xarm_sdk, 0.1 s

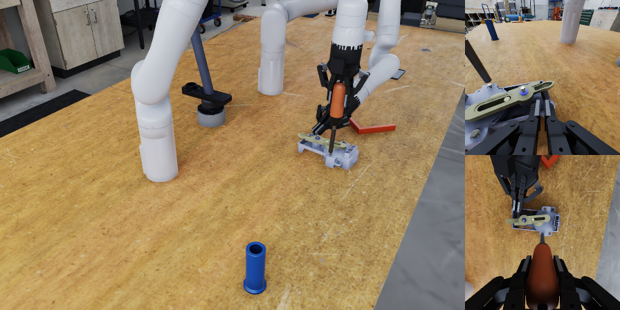R 453 -37 224, 0 0 -100, 100 0 0, 35. L 376 66 51, -32 -83 -46, -93 36 1, 6. Camera 751 -1003 692, -46 69 -56, 84 55 -1
right.set_servo_cartesian([453.2, -36.8, 223.7, -180.0, 0.0, 90.1])
right.set_gripper_position(344)
left.set_servo_cartesian([375.6, 65.6, 51.1, 179.3, -62.7, -110.3])
left.set_gripper_position(56)

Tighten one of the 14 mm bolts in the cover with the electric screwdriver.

right.set_servo_cartesian([454.0, -36.2, 221.7, -179.9, -0.1, 90.0])
right.set_gripper_position(246)
left.set_servo_cartesian([375.9, 66.1, 45.4, 179.2, -62.0, -110.0])
left.set_gripper_position(73)
